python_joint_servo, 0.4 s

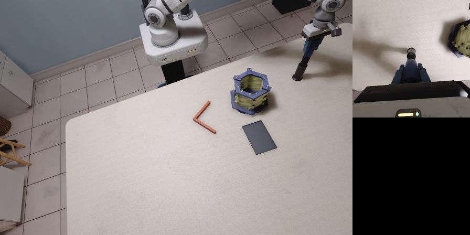R joints -56 54 59 0 67 55, 452 583 193, 0 1 -100, 1 -100 -1, 35. Torso joints 515. Base. Camera 1062 -42 937, -53 -2 -85, 23 96 -17
arm.servo_j([-0.979, 0.948, 1.030, 0.001, 1.165, 0.963])
arm.gripper.move(0.035)
torso.move(0.515)
base.move(0.000, 0.000, 0.000)

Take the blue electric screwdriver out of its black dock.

arm.servo_j([-0.979, 0.901, 0.969, 0.000, 1.271, 0.964])
arm.gripper.move(0.020)
